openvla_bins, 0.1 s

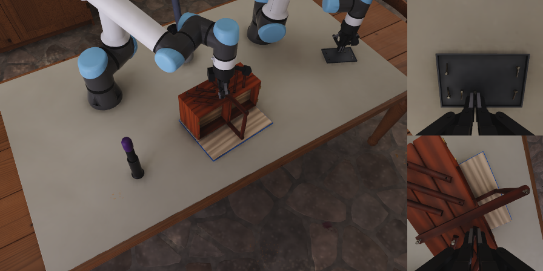R 67 -158 1200, 0 55 84, 17 82 -54, 5. L 668 -431 1592, 0 55 83, -100 7 -5, 3. Camera 1119, 0 -55 -83

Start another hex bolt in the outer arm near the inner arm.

128 128 128 129 108 98 0 128 128 128 128 128 128 11
